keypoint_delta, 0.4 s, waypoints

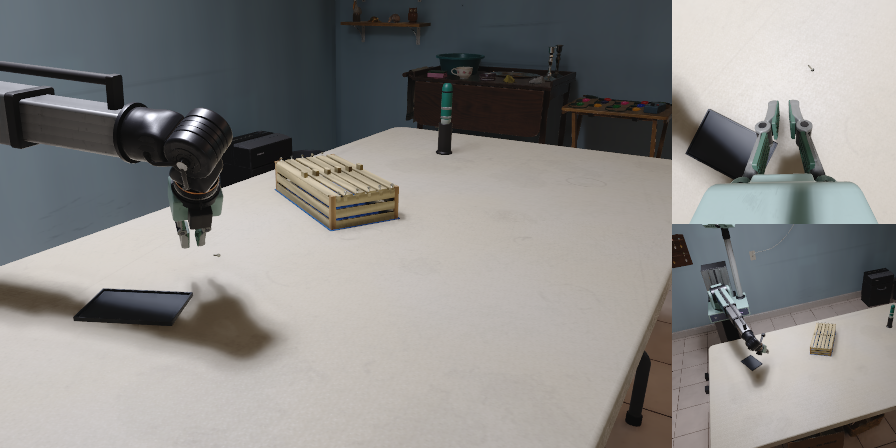R -234 370 946, -23 80 56, 93 0 37, 12. Base. Camera 449, 0 35 94, 100 1 0

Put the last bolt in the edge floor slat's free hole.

R536515621471515430453515456 B500500500
